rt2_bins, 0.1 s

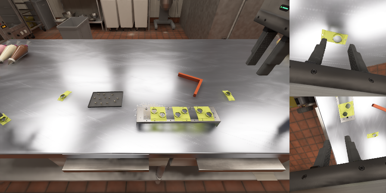R 376 -255 282, 0 0 -100, 100 1 0, 31. L 421 568 53, 0 0 -100, -51 -86 0, 48. Base. Head 0 45. Camera 121 0 434, 71 0 -71, 0 -100 0

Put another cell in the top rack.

0 128 128 128 128 128 128 183 128 128 126 128 128 128 156 128 128 128 128 128
